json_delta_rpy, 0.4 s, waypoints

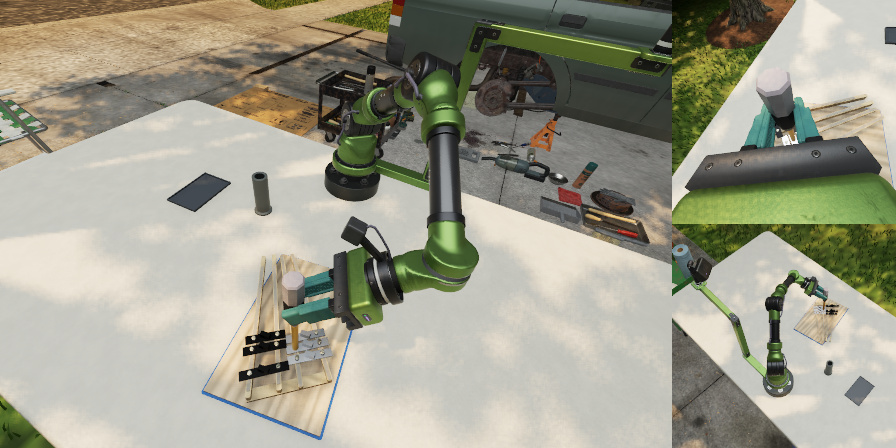R 528 141 172, 41 -76 -50, -88 -47 0, 29. Camera 721 275 562, -66 -29 -69, -47 88 8

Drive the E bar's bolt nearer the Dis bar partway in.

{"arm": {"position": {"x": -0.4, "y": -0.9, "z": 0.5}, "rotation": {"roll": 0.1, "pitch": -0.1, "yaw": -0.1}, "grip": 0.00}}
